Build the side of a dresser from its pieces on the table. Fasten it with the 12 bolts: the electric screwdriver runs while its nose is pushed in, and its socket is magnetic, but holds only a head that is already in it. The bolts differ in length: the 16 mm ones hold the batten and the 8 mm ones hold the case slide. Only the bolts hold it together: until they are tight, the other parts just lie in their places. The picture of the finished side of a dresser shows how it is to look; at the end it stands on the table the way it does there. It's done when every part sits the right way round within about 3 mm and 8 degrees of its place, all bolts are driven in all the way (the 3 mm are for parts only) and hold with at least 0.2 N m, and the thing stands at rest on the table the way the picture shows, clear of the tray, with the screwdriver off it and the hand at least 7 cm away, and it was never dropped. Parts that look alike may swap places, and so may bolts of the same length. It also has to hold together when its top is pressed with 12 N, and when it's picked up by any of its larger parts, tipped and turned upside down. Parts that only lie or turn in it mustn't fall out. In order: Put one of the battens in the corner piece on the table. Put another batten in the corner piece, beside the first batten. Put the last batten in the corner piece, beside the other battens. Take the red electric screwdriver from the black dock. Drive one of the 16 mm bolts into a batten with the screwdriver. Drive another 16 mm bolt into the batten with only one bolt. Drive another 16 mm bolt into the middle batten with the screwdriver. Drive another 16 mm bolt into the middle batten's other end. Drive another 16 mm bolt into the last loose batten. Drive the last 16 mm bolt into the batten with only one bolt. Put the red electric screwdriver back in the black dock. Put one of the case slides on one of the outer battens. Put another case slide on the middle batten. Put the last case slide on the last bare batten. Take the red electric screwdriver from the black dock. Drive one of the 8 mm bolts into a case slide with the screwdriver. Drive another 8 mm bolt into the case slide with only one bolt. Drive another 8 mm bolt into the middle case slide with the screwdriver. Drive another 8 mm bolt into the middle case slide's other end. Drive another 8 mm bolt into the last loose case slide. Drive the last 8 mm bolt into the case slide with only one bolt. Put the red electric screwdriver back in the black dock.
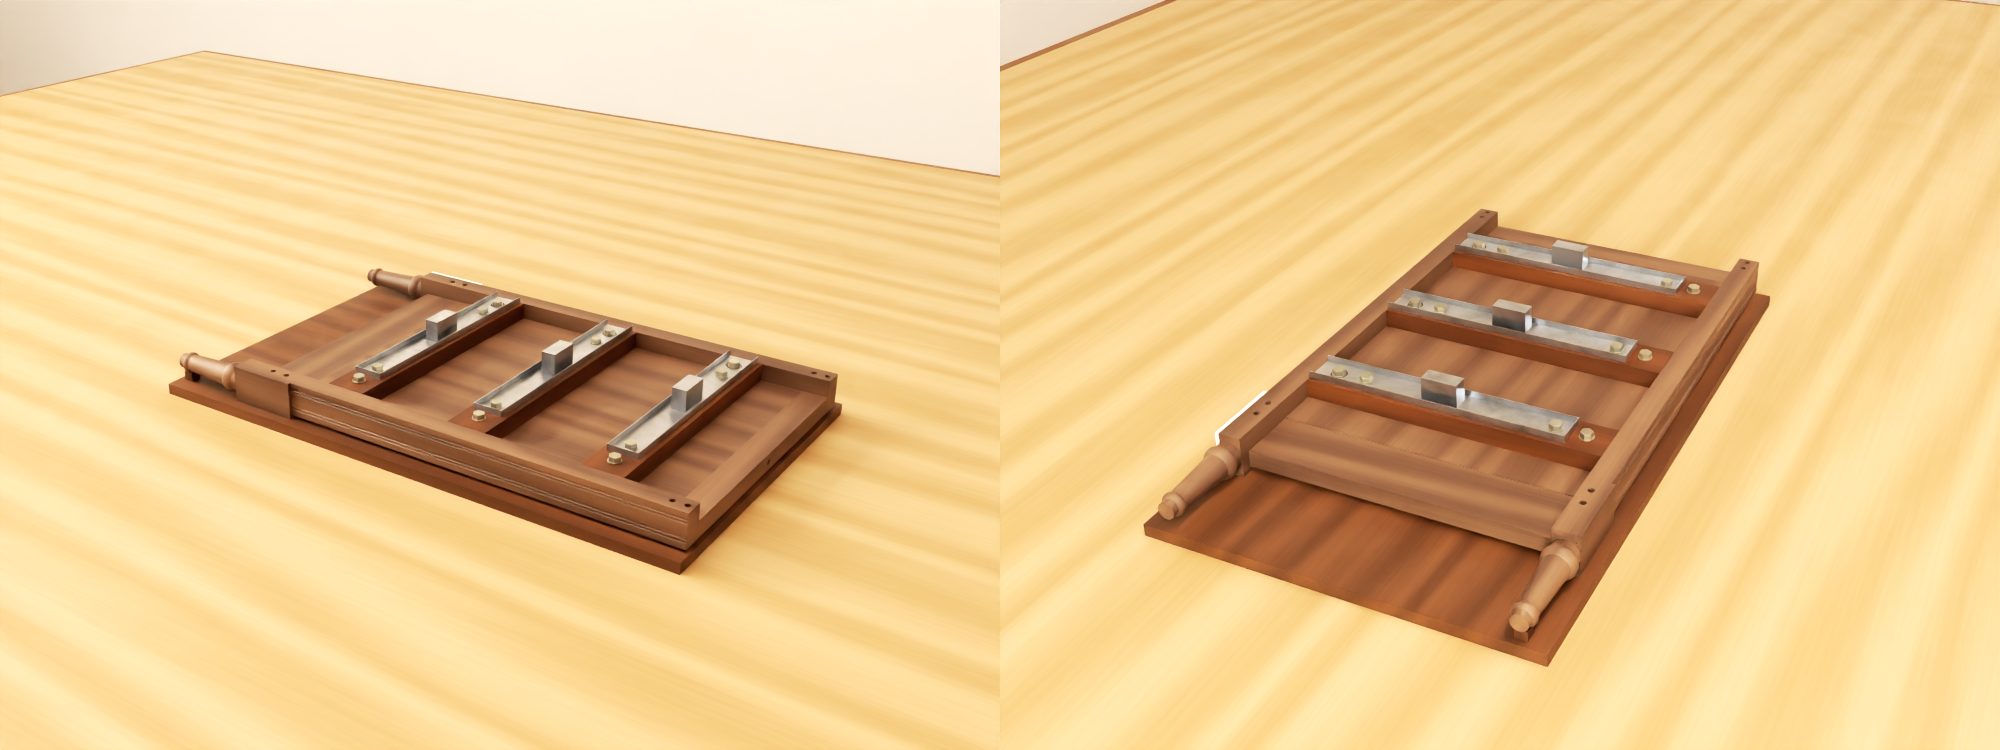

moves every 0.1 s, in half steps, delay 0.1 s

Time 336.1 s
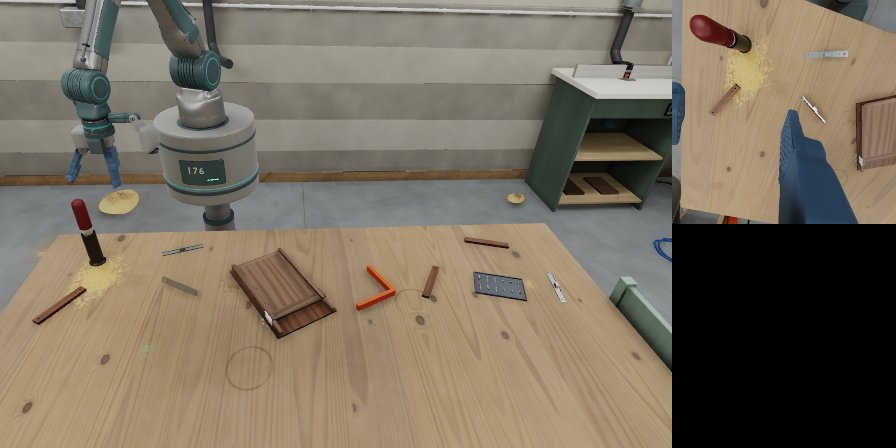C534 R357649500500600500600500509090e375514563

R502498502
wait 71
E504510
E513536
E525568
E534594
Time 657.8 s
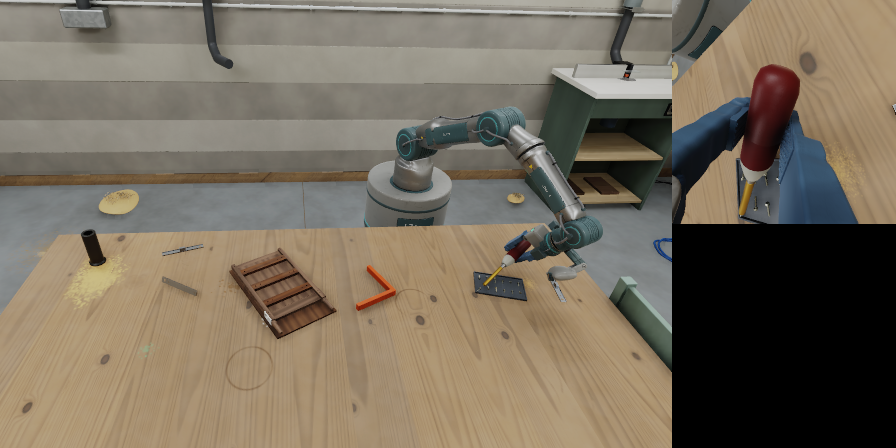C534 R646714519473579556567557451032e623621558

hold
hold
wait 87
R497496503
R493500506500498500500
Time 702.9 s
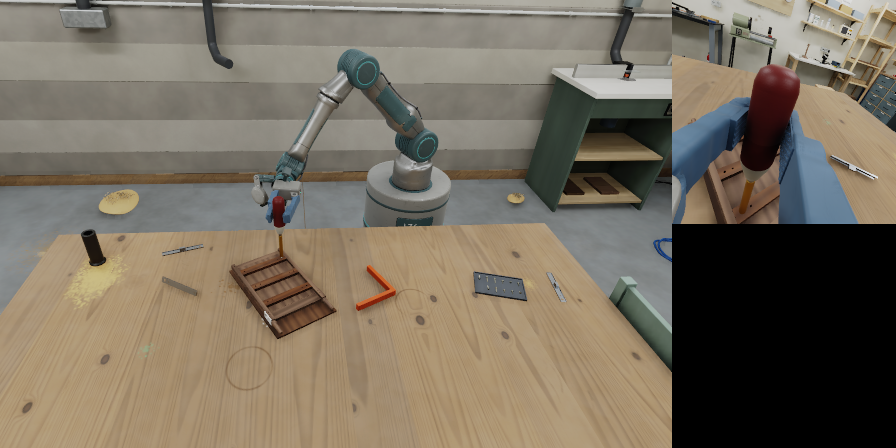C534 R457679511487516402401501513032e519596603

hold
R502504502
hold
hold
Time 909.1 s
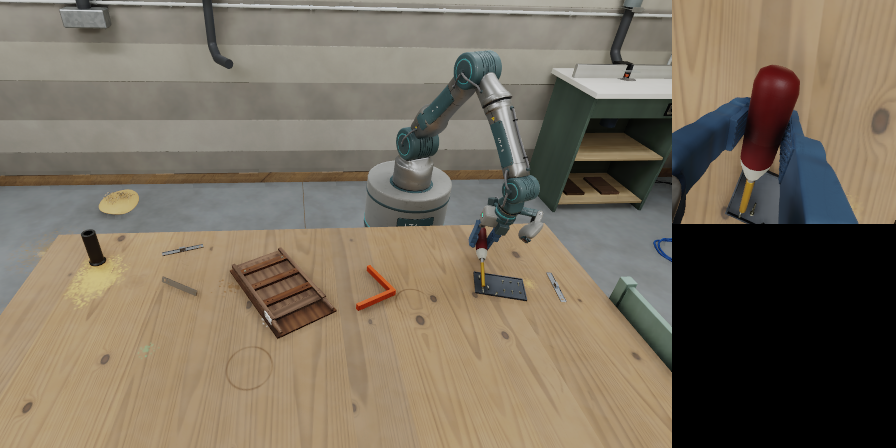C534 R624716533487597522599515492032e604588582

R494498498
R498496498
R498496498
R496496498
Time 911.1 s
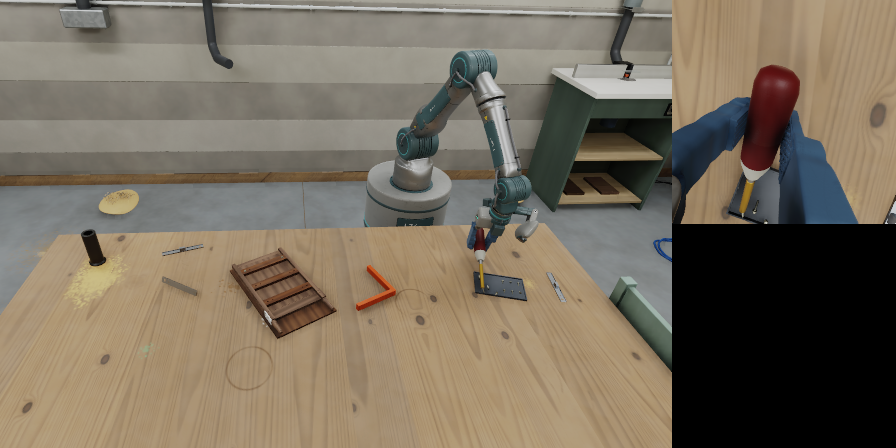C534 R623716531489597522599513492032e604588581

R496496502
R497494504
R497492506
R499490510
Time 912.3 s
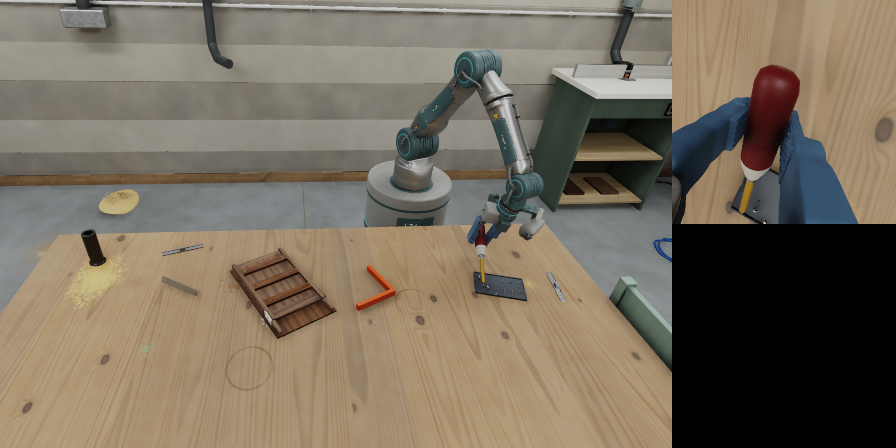C534 R623713534480596522598521496032e605587583

hold
hold
hold
hold
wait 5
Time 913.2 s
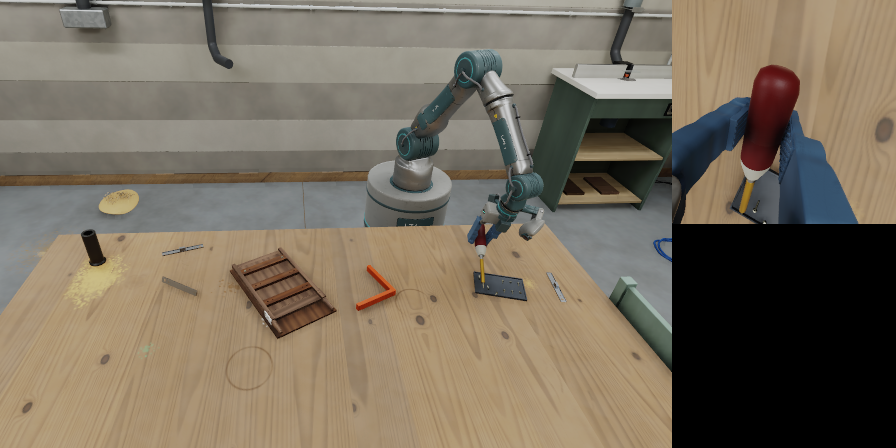C534 R623713534480596522598521496032e605587583

hold
hold
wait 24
R496482501
R490464502500498502500
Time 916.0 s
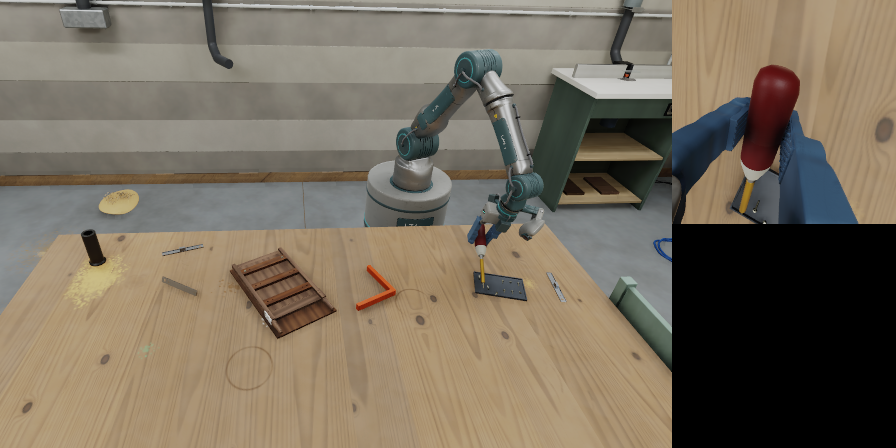C534 R623713534480595522598521496032e605587584

R471450504499492504500
R449448504501486506500
R424446506504480509500
R408446506506478512500
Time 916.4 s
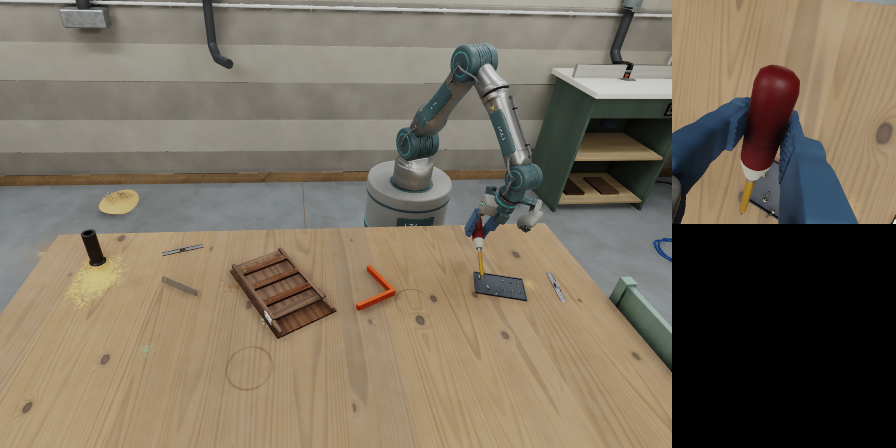C534 R615703534476595521597524503032e600582589

R399448505504476514500
R395450505506476515500
R394450500507476516500
R394452499508478515500
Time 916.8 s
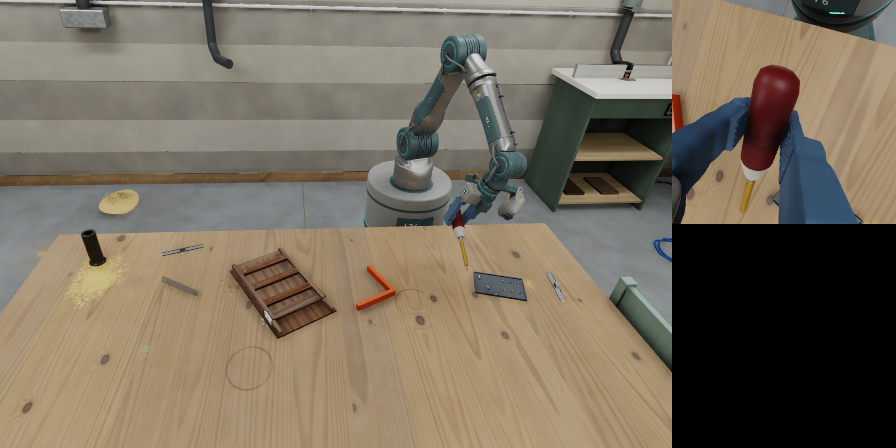C534 R597695535467592520594530519032e594578594

R394456498509478516500
R395460495510478515500
R395460495511478517500
R395458497511480516500
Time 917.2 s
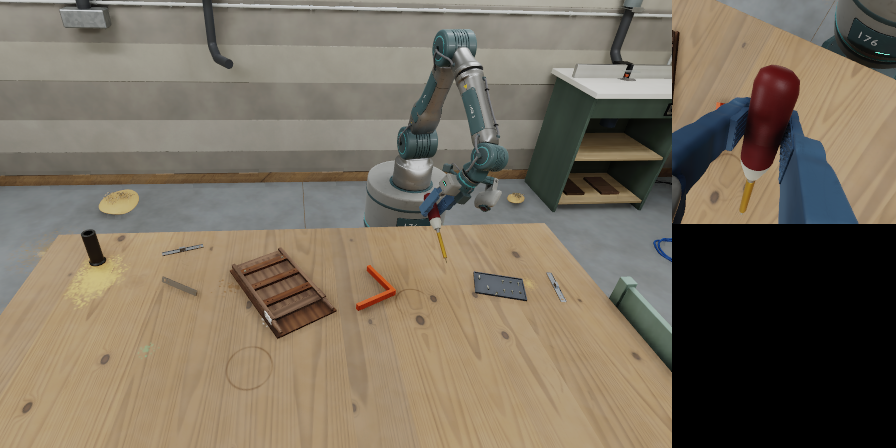C534 R575686534455587520586537536032e588576598

R393458496512480517500
R392460493512480516500
R394460491515480517500
R395460491514480517500
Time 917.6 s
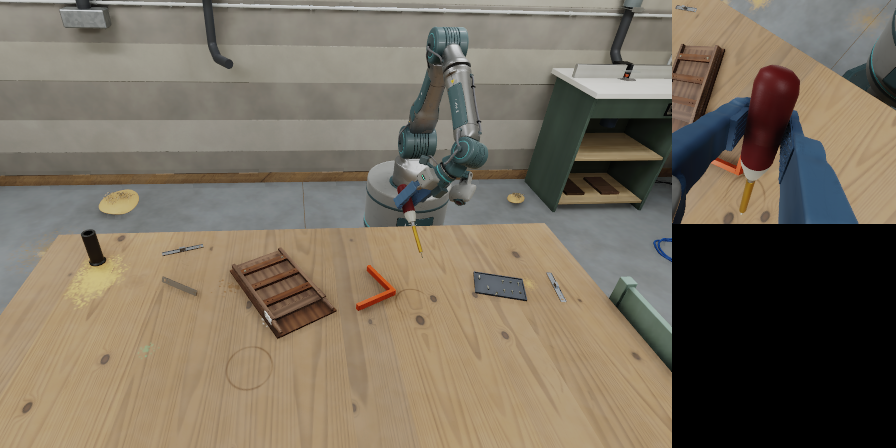C534 R550678533442579520574541553032e582575599

R397460489516482518500
R399462487517482517500
R396464484518482519500
R393462482519482518500
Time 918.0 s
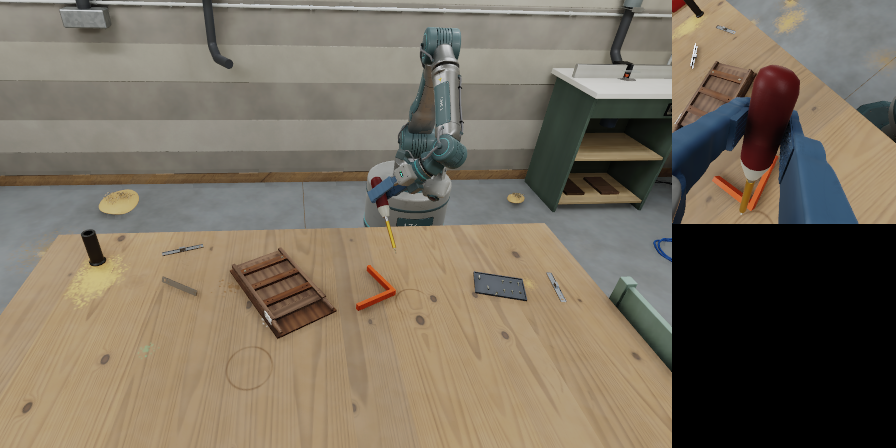C534 R531671531433571521564541565032e579576598

R393464478521484519500
R397466476523484520500
R399470472525484520500
R400472470526486519500
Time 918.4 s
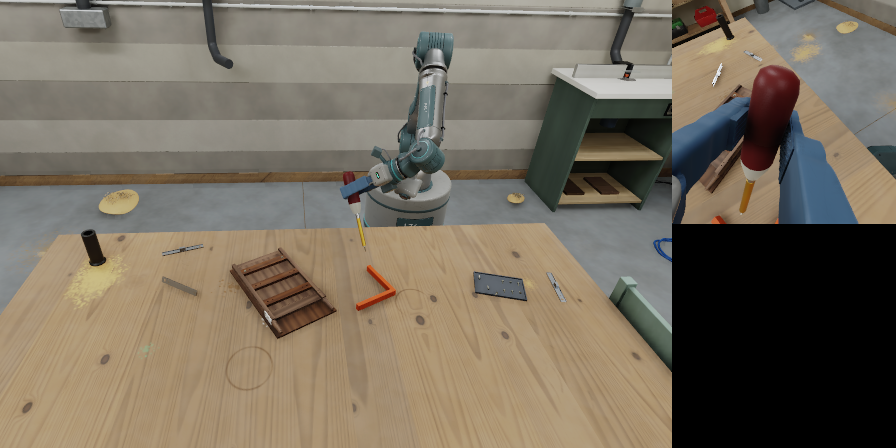C534 R509665526422558523550537578032e573579592

R402478469528486521500
R407486467529488520500
R412496464531488520500
R418504464535490521500
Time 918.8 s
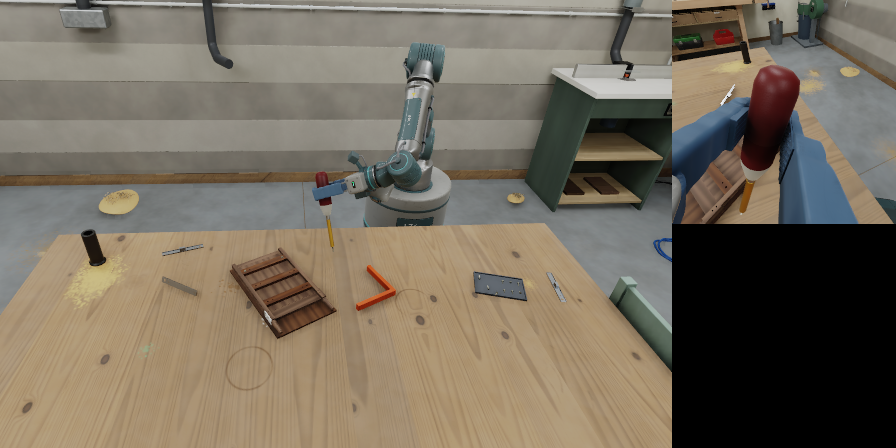C534 R485661519412540526537523590032e564588579

R430516461536492521500
R443528457535494520500
R458538465526494516500
R473542478516496509500
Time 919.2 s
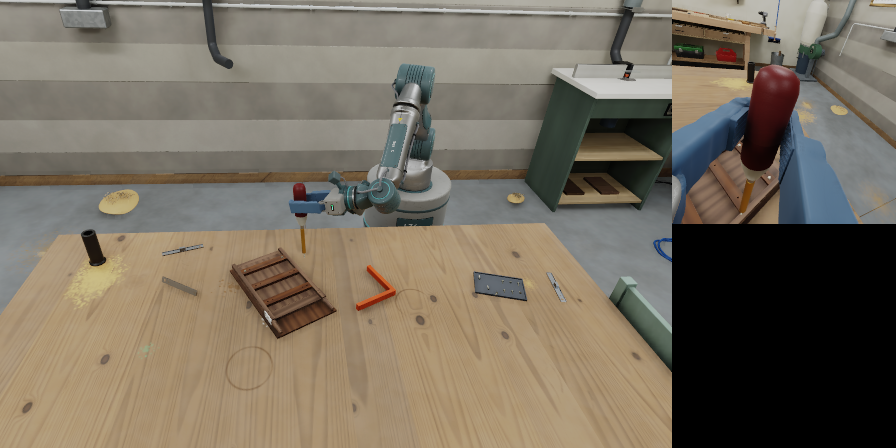C534 R471666510407521530531504595032e556601565

R487536492508498506500
R493530498
R498518501
hold
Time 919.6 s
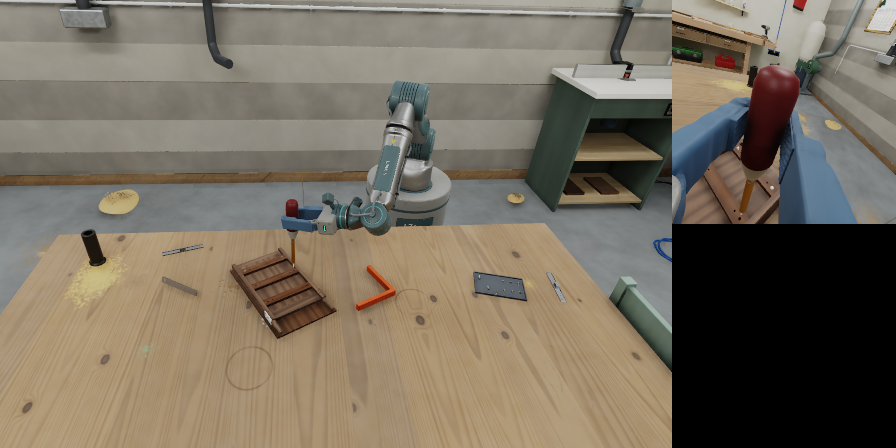C534 R468673508406516530530500595032e554606562

R503498501
hold
hold
hold
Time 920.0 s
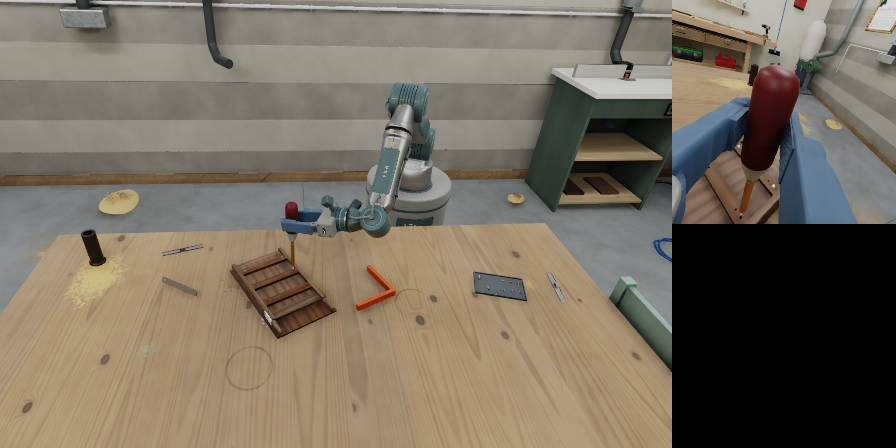C534 R468674508406516530530500595032e554607561

hold
hold
hold
hold
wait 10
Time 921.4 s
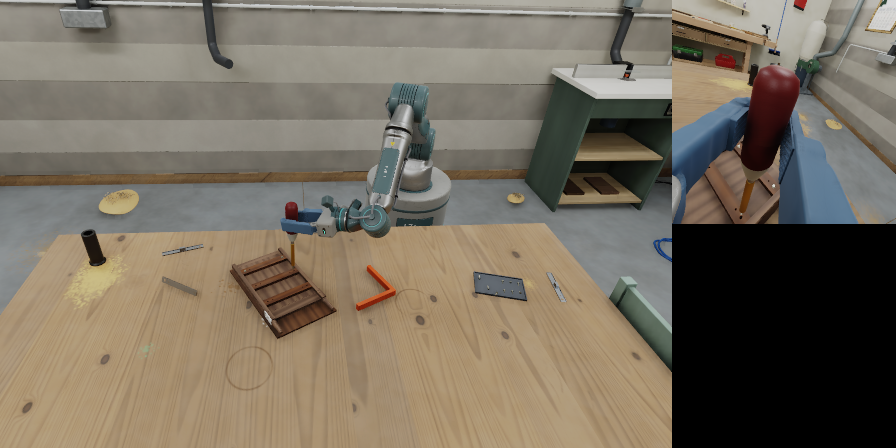C534 R468674508406516530530500595032e554607561

hold
hold
hold
hold
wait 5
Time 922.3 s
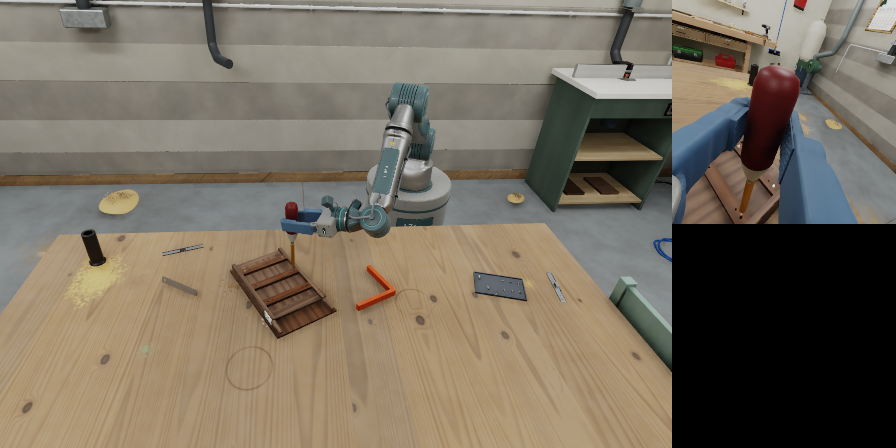C534 R468674508406516530530500595032e554607561

hold
hold
hold
hold
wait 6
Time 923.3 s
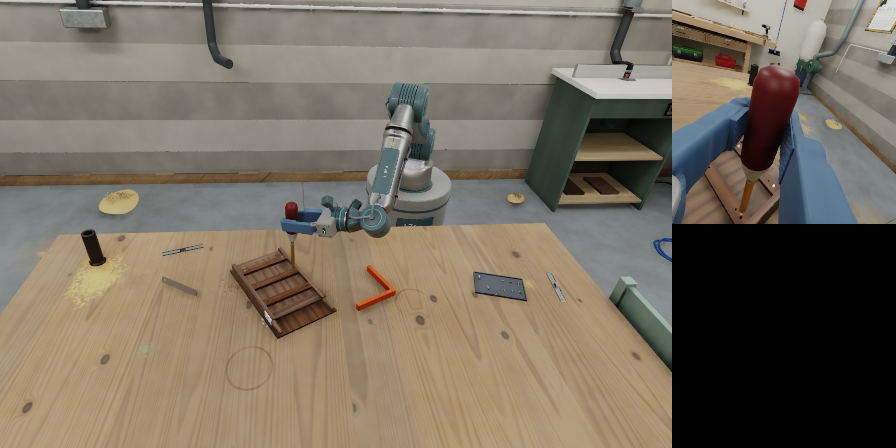C534 R468674508406516530530500595032e554607561

hold
hold
hold
hold
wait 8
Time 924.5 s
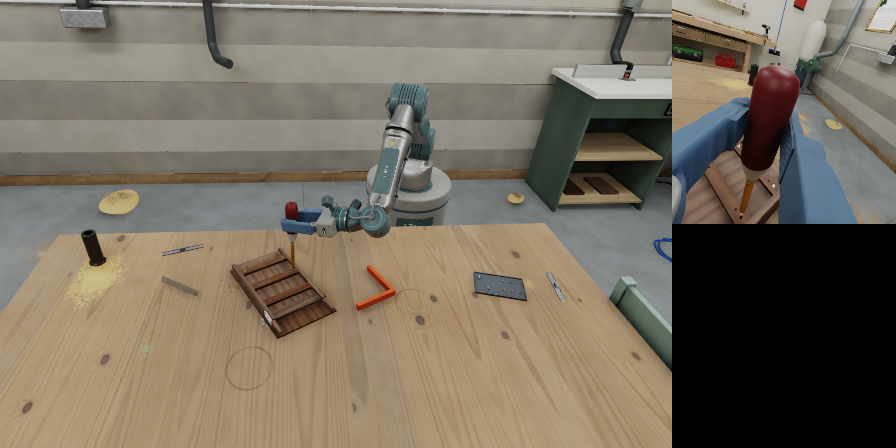C534 R468674508406516530530500595032e554607561

hold
hold
hold
hold
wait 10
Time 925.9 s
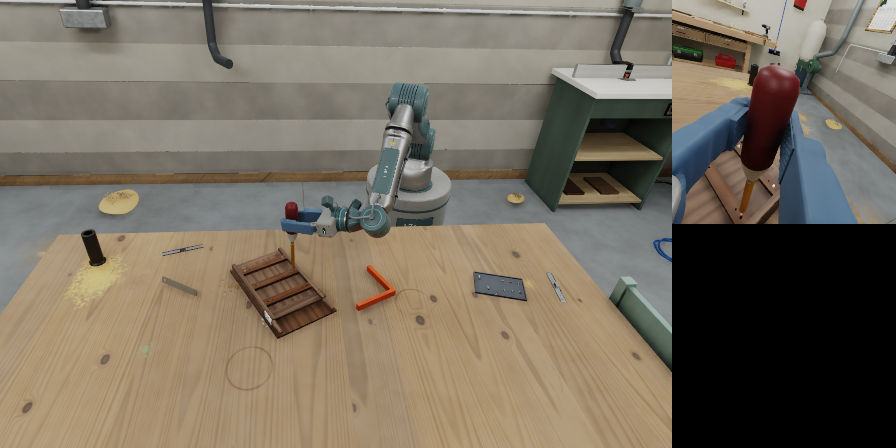C534 R468674508406516530530500595032e554607561

hold
hold
hold
hold
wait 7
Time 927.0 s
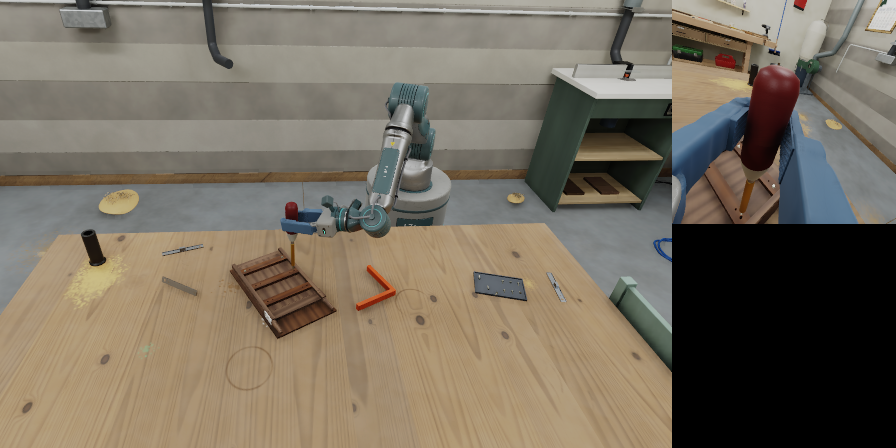C534 R468674508406516530530500595032e554607561

hold
hold
hold
hold
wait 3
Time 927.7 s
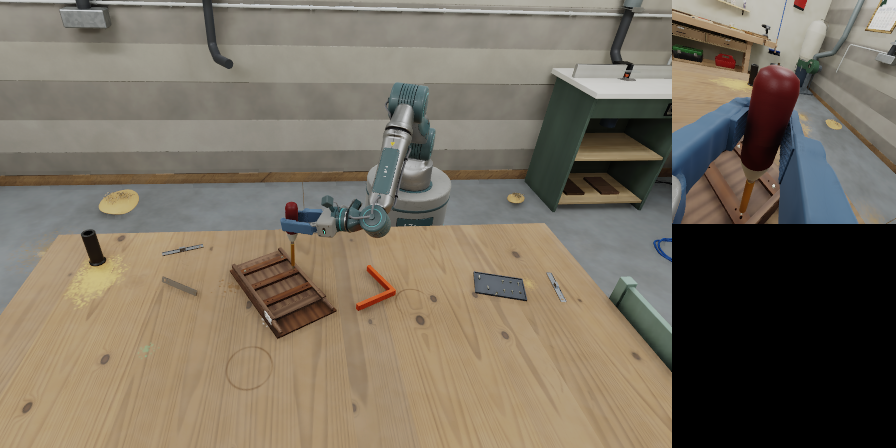C534 R468674508406516530530500595032e554607561

hold
hold
hold
hold
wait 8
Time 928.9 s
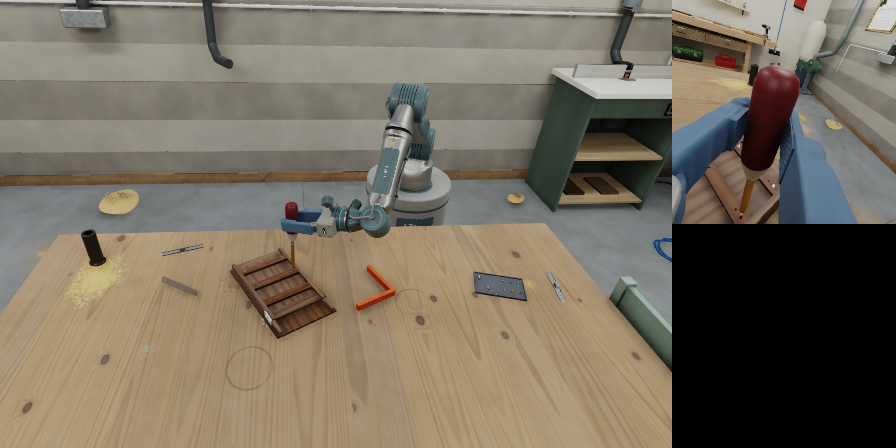C534 R468674508406516530530500595032e554607561

hold
hold
hold
hold
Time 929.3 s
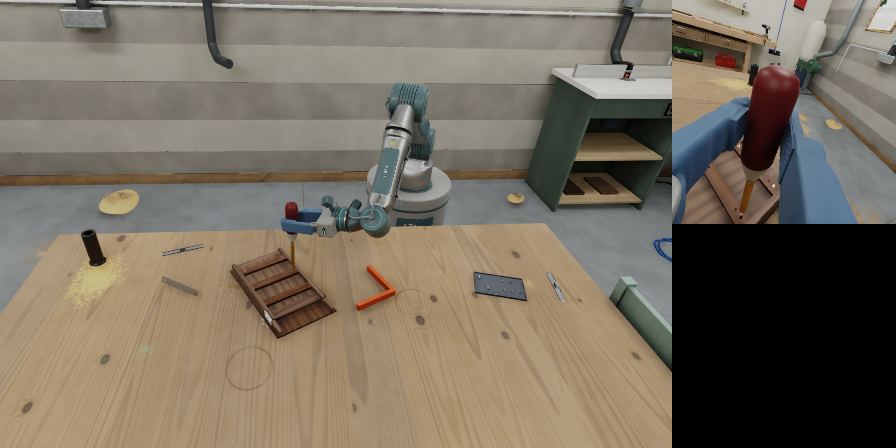C534 R468674508406516530530500595032e554607561

hold
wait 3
R504498501
R504500501
hold
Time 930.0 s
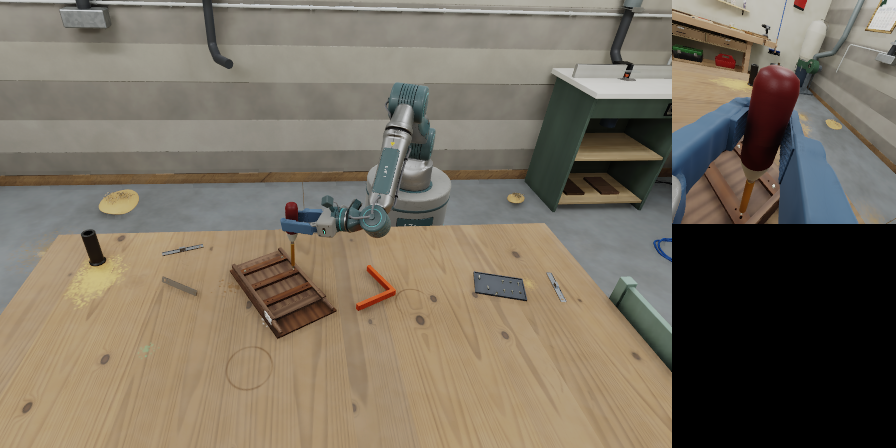C534 R468674508406516530530500595032e554607561

hold
hold
hold
hold
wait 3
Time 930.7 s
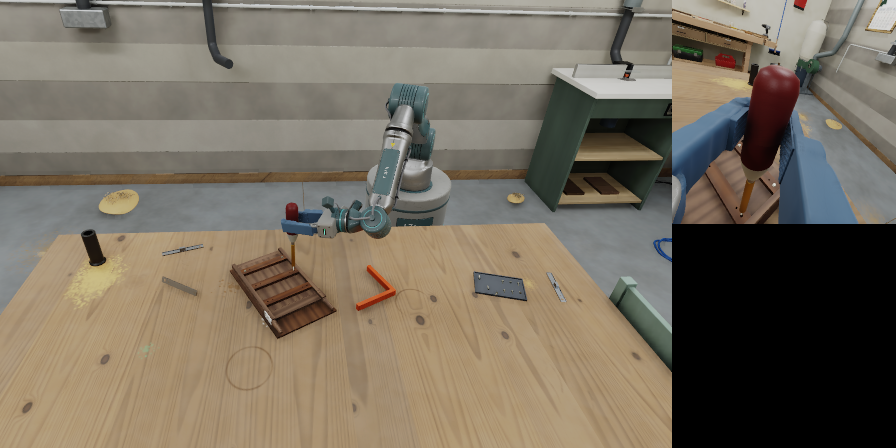C534 R468675508406516530530500595032e554607561

hold
hold
hold
hold
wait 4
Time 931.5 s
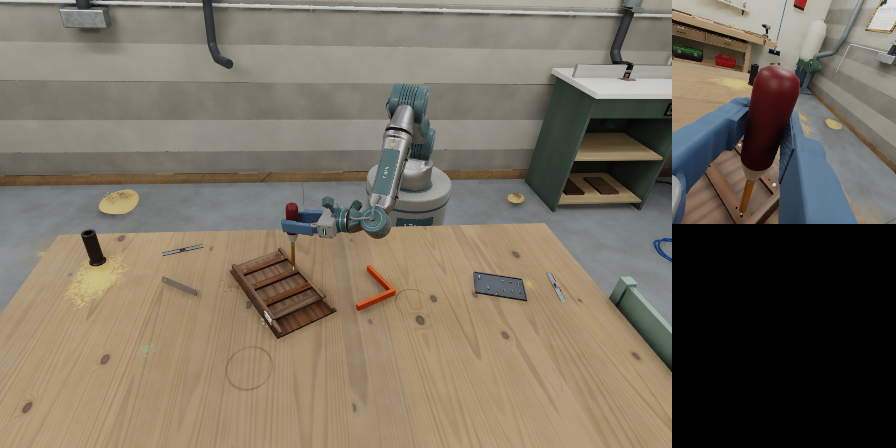C534 R468675508406516530530500595032e554607561

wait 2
R503496503
R503498503
R503500503
hold
R503500501
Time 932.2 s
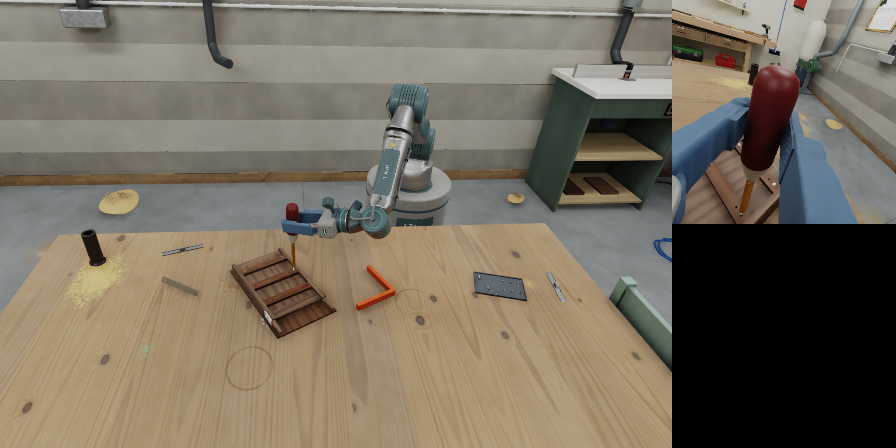C534 R468675508406516530530500595032e554607561

hold
R501498502
R501498502
R503500501
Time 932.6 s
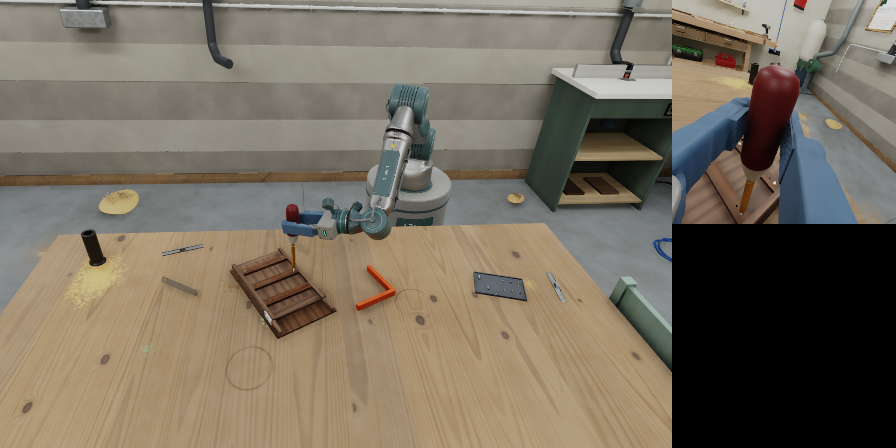C534 R468676508406516530530500595032e554608560

R503500501
R501500504
R501502504
R501502504
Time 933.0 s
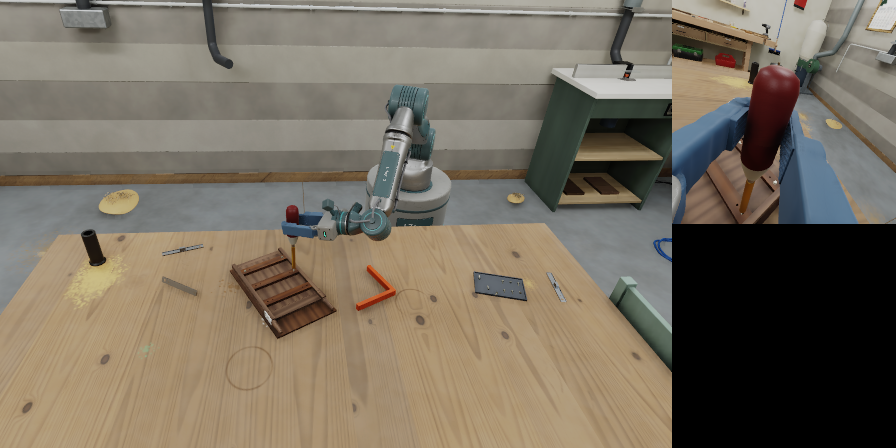C534 R468677508406516530530500595032e554608560

R503502501
hold
hold
R501498504
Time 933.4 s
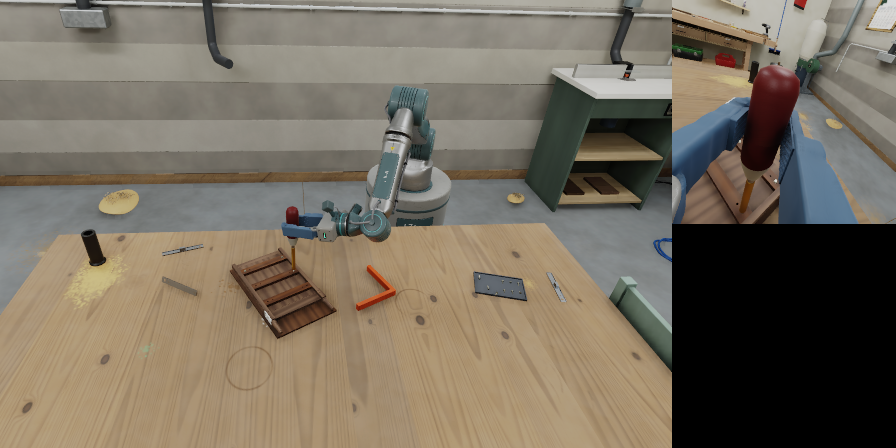C534 R468678508406516530530500595032e554609560

hold
hold
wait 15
R503500501
R503502501
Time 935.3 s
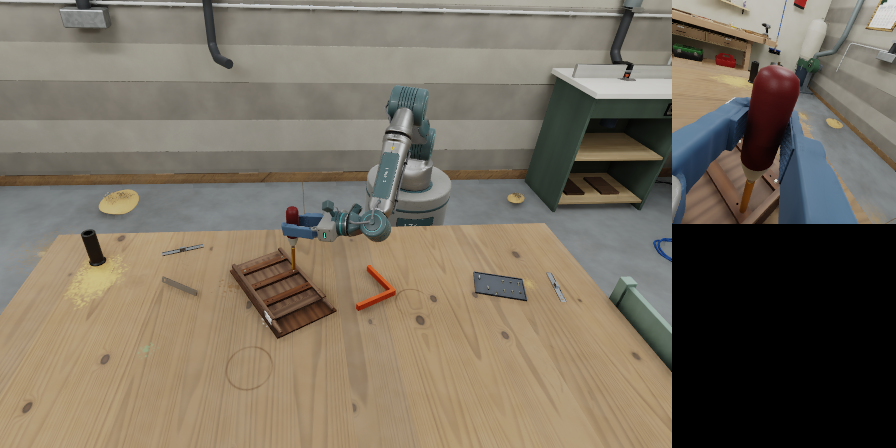C534 R468678508406516530530500595032e554609560

hold
hold
R501502502
hold
hold
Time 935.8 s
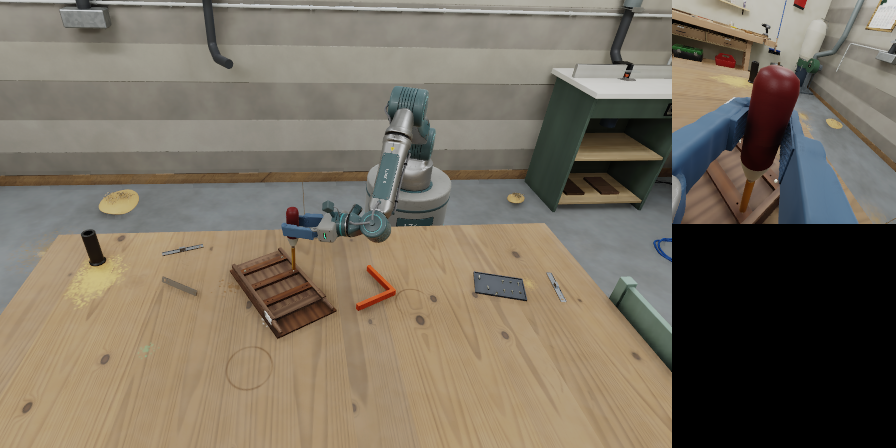C534 R468678508406516530530500595032e554609559

R501502504
hold
hold
hold
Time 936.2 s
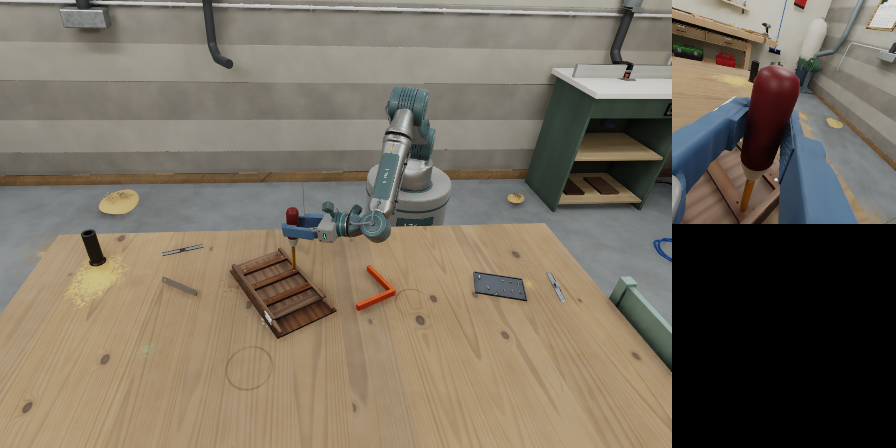C534 R468678508406516530530500595032e554609559

R501502502
hold
R501502502
hold
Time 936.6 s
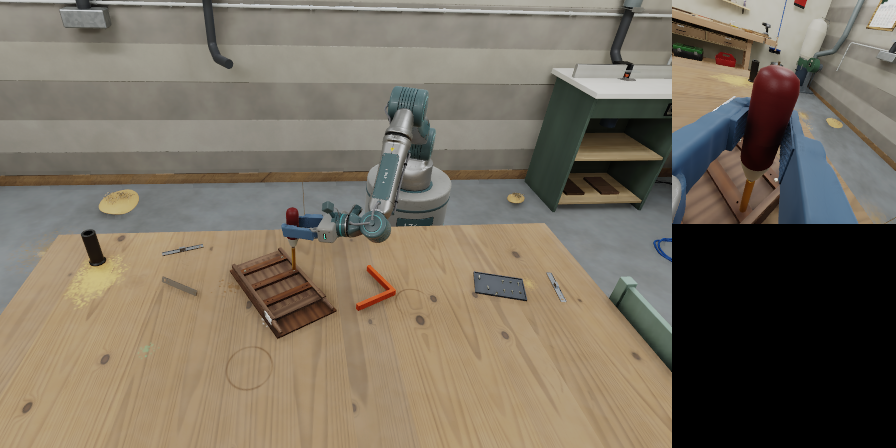C534 R468679508406517530530500595032e554609559

R501502502
hold
hold
R501502502
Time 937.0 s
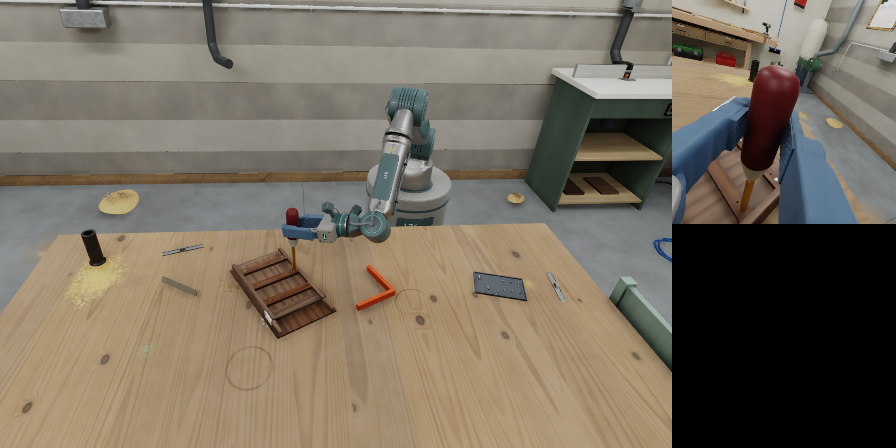C534 R468679508406517530530500595032e554609559

hold
hold
R501502502
hold
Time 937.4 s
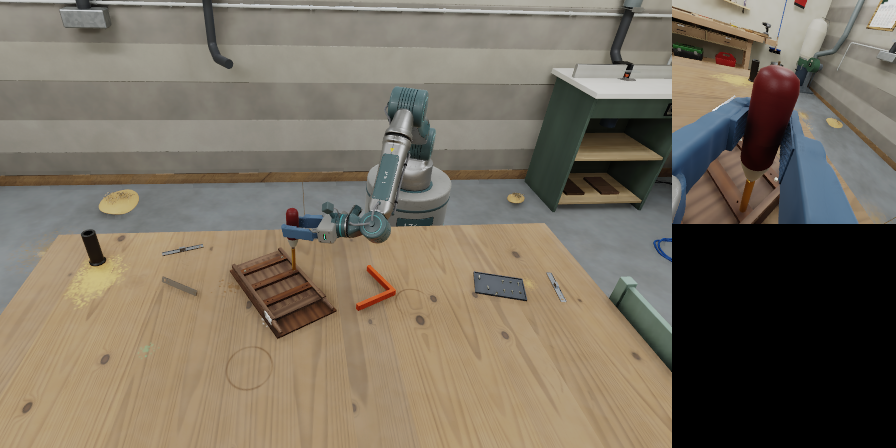C534 R468679508406517530530500595032e554609559

hold
hold
R501502504
hold
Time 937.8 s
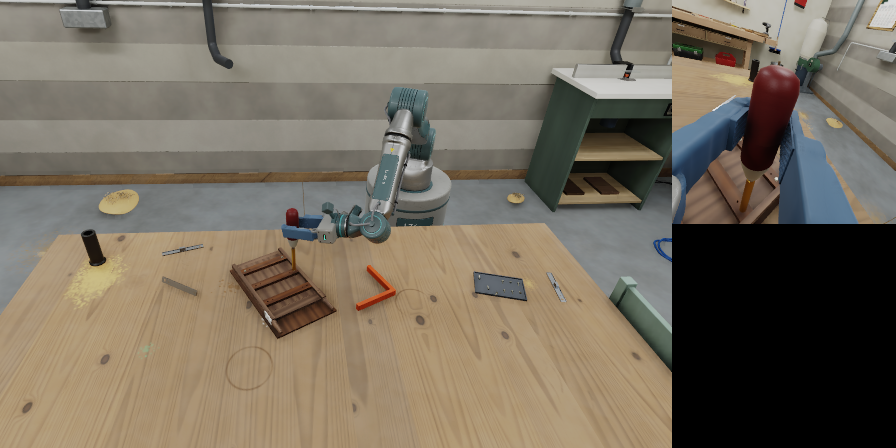C534 R468679508406517530530500595032e554609559

hold
R501502502
hold
hold
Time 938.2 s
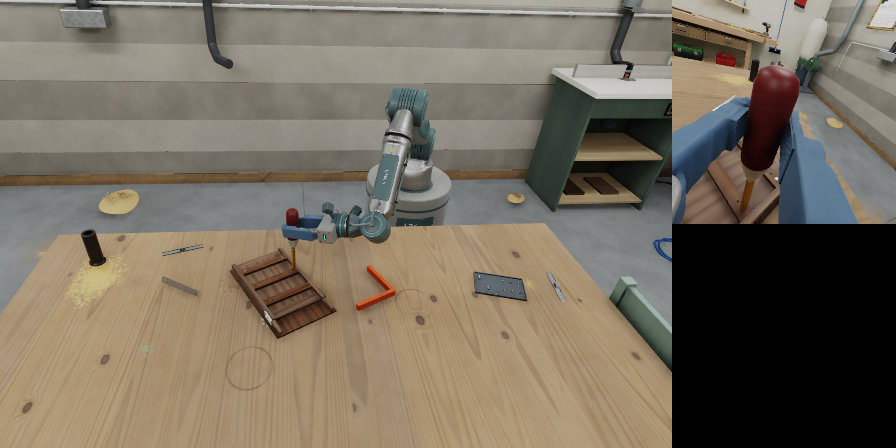C534 R468679508406517530530500595032e554609559

hold
R501502502
hold
hold
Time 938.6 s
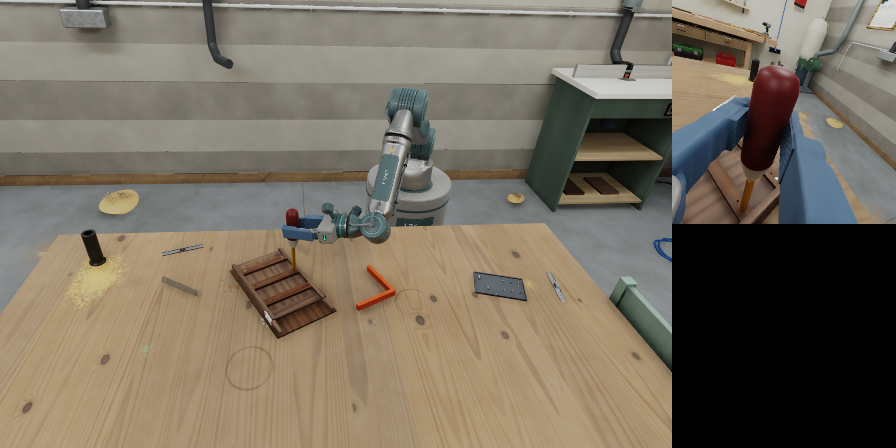C534 R468679508406517530530500595032e553610559

hold
R501502502
hold
hold
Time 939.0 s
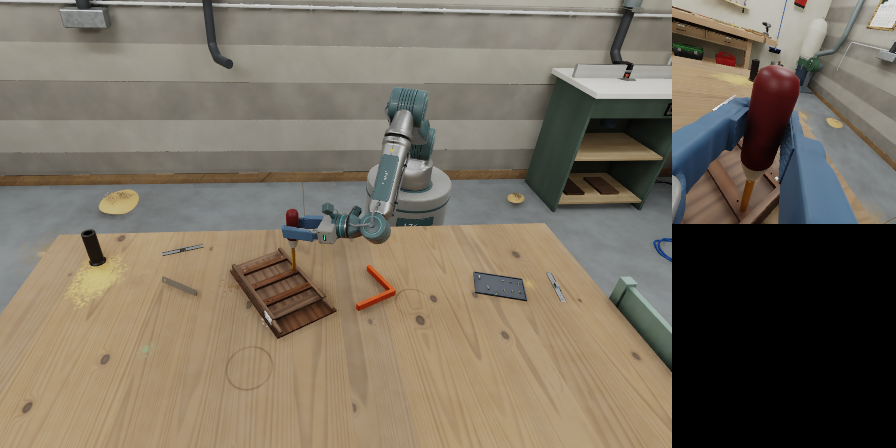C534 R468680508406517530530500595032e553610559

hold
R501502504
hold
hold
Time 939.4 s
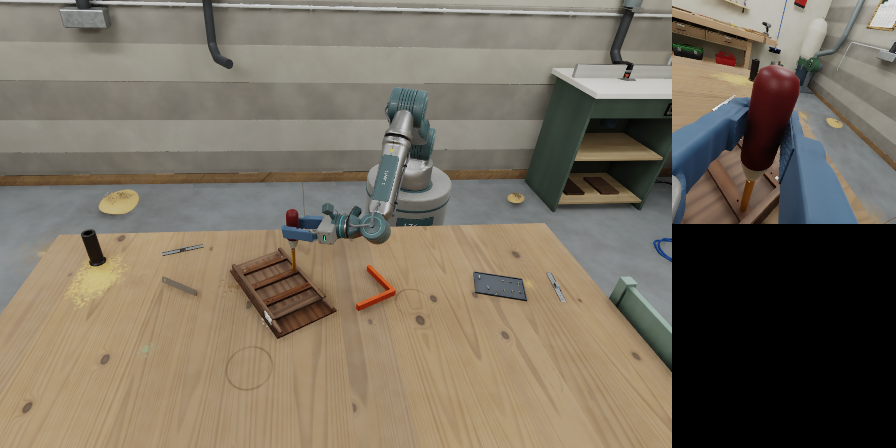C534 R468680508406517530530500595032e553610559

hold
R501502502
hold
hold
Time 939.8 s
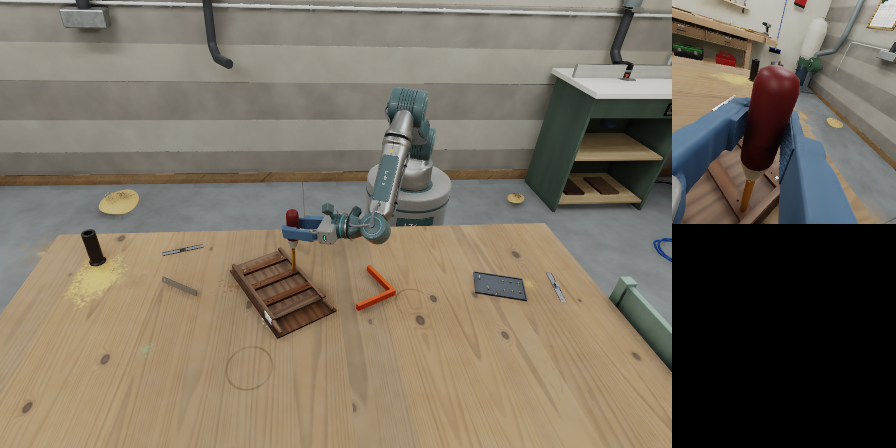C534 R468680508406517530530500595032e553610559

hold
R501502502
hold
hold
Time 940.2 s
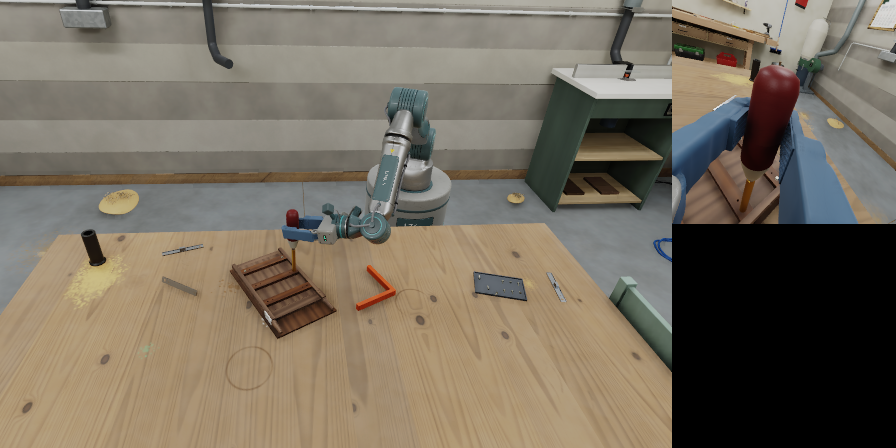C534 R468680508406517529530500595032e553610559

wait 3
R501502504
hold
R501502502
R501502502500500500500
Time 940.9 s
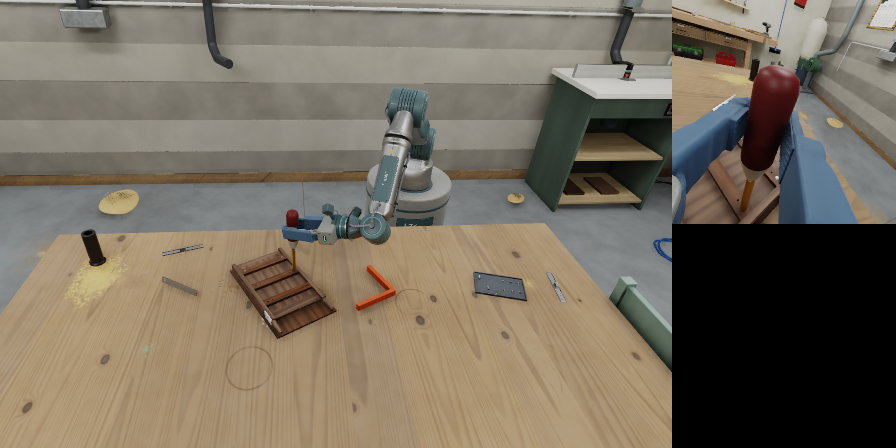C534 R468680508406516530530500595032e553610559

hold
hold
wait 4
R501500502
R501496502
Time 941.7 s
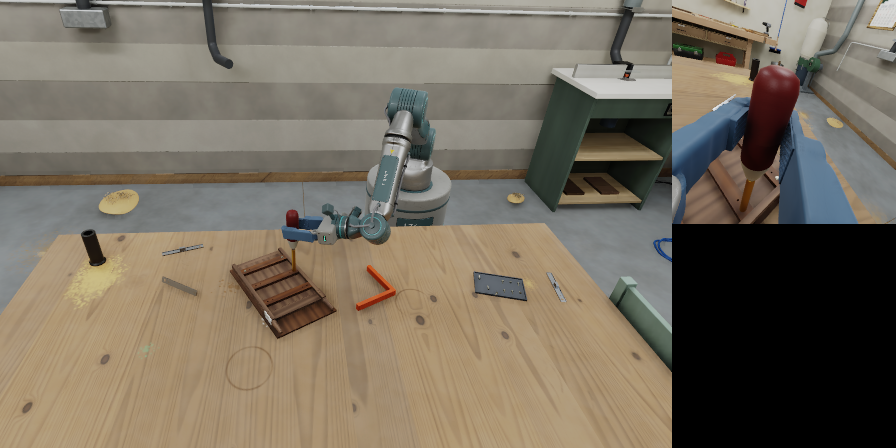C534 R468680508406517529530500595032e553610559

R501494504
R499494504
R495496504499500496500
R491498505498500492500
